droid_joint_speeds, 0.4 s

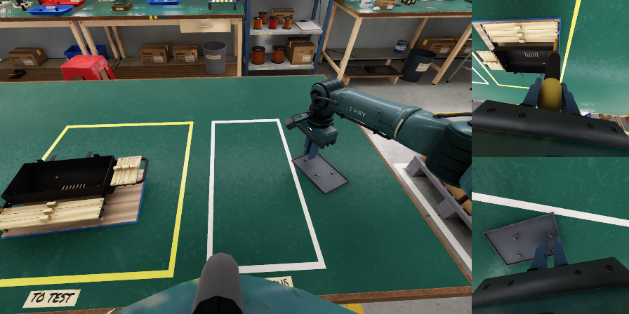R joints 74 28 -84 51 -102 81 -89, 604 -261 30, 1 -3 -100, 92 38 -1, 12. L joints 68 94 -61 95 96 -71 -9, 439 533 227, 43 -8 -90, 18 98 0, 35. Torso joints 353. Base. Camera 111 -4 523, 70 -4 -71, -6 -100 0

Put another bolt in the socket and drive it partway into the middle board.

[0.00, 0.00, 0.00, 0.00, 0.00, 0.00, 0.00, 0.89, 0.00, -0.02, 0.00, -0.03, -0.01, 0.00, -0.01, 1.00, 0.000, 0.000, 0.000, 0.000]
